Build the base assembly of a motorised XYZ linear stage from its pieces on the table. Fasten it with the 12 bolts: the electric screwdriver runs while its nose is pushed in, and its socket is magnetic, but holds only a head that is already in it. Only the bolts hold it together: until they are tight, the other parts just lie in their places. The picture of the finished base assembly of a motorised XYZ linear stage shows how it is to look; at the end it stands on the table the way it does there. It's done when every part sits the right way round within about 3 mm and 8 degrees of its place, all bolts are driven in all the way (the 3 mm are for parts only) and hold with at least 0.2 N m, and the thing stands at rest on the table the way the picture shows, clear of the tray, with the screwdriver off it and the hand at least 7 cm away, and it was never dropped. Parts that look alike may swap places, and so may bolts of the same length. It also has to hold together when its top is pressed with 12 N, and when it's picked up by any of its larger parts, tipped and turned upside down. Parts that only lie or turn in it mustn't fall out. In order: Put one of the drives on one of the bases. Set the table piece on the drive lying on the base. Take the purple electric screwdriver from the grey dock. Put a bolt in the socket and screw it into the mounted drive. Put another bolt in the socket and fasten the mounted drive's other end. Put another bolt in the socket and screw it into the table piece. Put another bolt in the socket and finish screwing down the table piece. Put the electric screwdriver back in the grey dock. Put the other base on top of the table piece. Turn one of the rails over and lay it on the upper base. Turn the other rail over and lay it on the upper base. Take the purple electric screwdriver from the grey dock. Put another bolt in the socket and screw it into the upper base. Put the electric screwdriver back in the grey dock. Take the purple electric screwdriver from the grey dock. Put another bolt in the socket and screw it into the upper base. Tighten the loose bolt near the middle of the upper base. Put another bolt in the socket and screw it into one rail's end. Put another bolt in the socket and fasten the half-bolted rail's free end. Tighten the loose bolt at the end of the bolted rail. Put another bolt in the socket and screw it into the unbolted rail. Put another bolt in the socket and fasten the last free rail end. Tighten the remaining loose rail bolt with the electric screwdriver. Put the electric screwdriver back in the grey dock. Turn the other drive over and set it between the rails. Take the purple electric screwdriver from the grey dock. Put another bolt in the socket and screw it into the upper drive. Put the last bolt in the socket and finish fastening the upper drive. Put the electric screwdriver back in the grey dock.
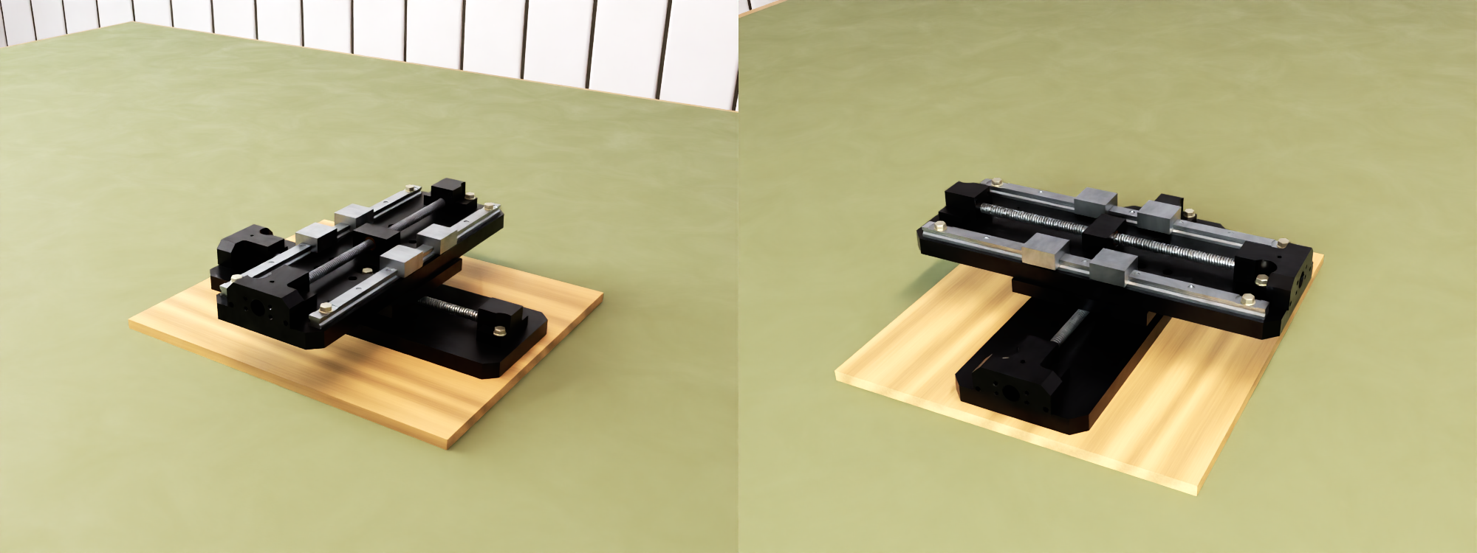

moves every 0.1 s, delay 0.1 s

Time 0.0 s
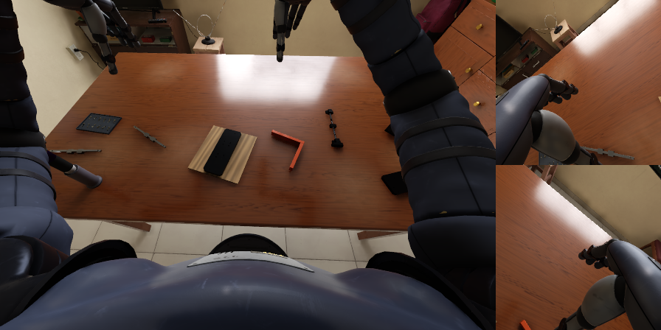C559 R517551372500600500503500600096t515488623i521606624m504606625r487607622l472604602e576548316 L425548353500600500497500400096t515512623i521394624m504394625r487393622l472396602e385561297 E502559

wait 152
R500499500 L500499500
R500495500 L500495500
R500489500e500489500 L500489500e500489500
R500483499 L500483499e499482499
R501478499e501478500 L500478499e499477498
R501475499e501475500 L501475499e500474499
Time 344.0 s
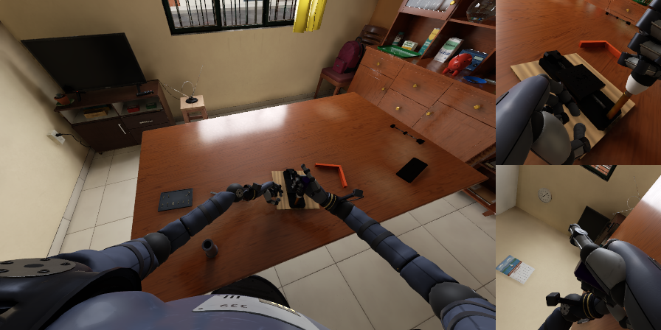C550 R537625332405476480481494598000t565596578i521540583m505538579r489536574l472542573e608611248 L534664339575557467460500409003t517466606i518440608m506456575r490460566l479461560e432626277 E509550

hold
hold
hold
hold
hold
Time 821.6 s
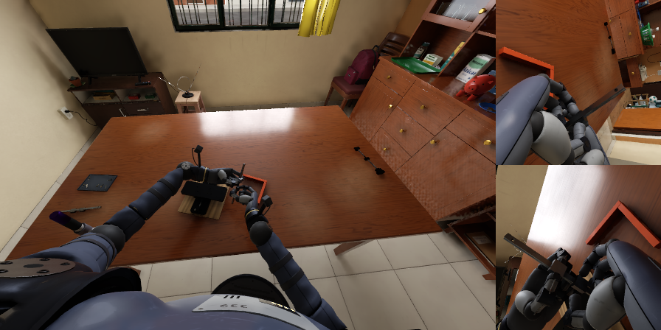C550 R485643340420505560554550568015t517526607i517568608m506544574r490540566l479539559e552634227 L491635341583500444451450428003t518466606i518440607m506455563r490457556l478458551e404615279 E509550

Rt500503500i500497500
Rt500502499i500498499
Rt501507498i501494498m500500497r500501498l500500499
Rt501510496i502490496r500500497l500500497
Rt501511496i502489496m500500497r500500497l501500497
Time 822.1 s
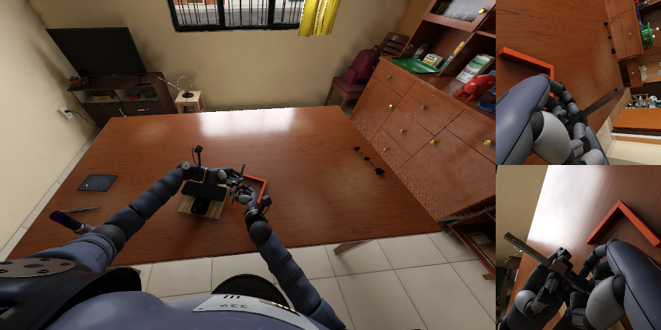C550 R484643340420505560554550568008t518531605i518564607m506544573r490540565l479539559e552634227 L492635341583500444451450428003t518466606i518440607m506455563r490457556l478458551e404615279 E509550

Rt501508497m500500497r500500497
Rt500504499i500496499m500500497r500500497l501501498
Rt501506497i501493497m500500497r500500497l500500498
Rt501507497i502492497m500500497r500500497l500500498
Rt501509496i502489496m500500497r500501497l500500498
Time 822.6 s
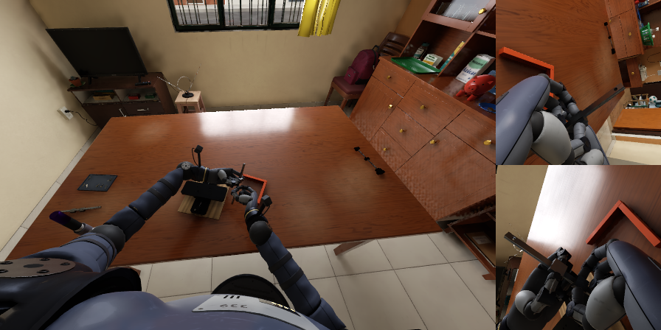C550 R485643340420505560554550568002t518535604i518561606m506544568r490540560l479540554e552634228 L492635341583500444451450428003t518466606i518440607m506455563r490457556l478458551e404615279 E509550

Rt501510496m500500497l500501498
Rm500500497r500501498l500501498
Rt501511496i502489495m500501498r500501498
Rt501511495m500501498l500501499
Rm500501499r500501499
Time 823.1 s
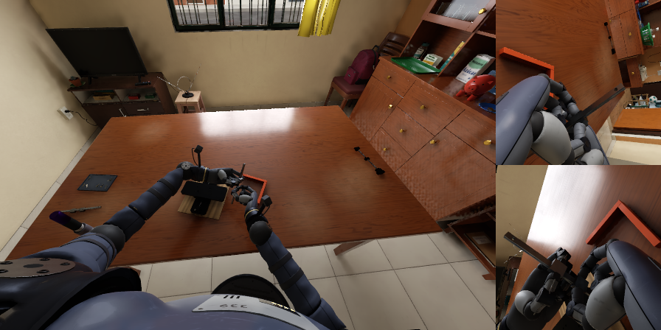C550 R485643340420506560554550567002t518535605i519560607m506544564r490541557l479541552e553634227 L491635341583500444451450428003t518466606i518440607m506455563r490457556l478458551e404615279 E509550

Ri501489494r499501499l500501499
hold
Rr500501499
hold
Rr500501500 Lt500494497i501507496
Lt500499499i500501499
Lt500501500i500499500
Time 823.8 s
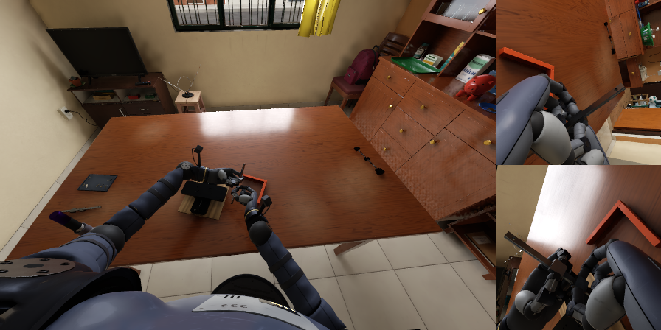C550 R485643340420505560554550568002t518535605i518560607m506545563r490543556l478542551e553634227 L491635341583500444451450428003t518466606i518440607m506455563r490457556l478458551e404615279 E509550

Lt500503501i500497500
Lt500504500i500497500
Lt500504501i500497500
Lt500502499m500501502r500501502l500501501
Lm500501506r500500504
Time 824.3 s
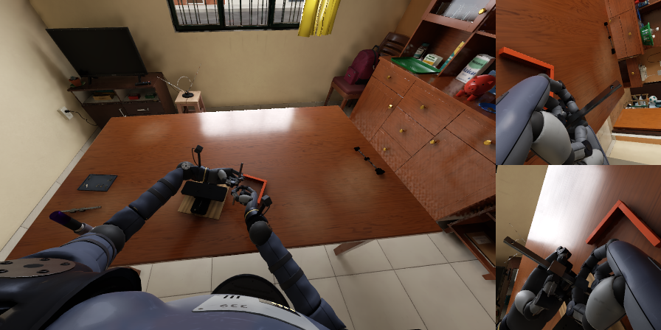C550 R484643340420505560554550568002t518535605i518560607m506545563r490543556l478542551e553634227 L492635341583500444451450428010t518471607i518437607m506455563r490457556l478458551e404615279 E509550

Lt499503499i499496500m500502507r500501503l501502505
Lm500501507r500502506l501501504
Lm500500505
Rt501510495 Lr500501505l500500502
Lm500499502r500500502
